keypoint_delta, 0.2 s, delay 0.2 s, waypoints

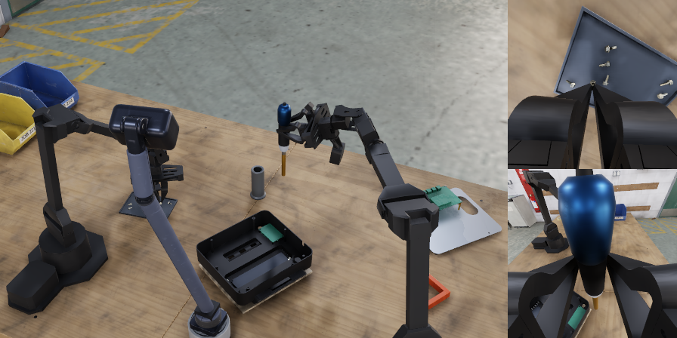R 58 936 1318, -89 34 32, 34 0 94, 29. L -299 1261 1423, 0 100 -1, -99 0 -11, 2. Camera 1282, -1 63 78, 100 2 0

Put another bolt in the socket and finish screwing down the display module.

R500501500501498504497499495 L531470509544495456534491460
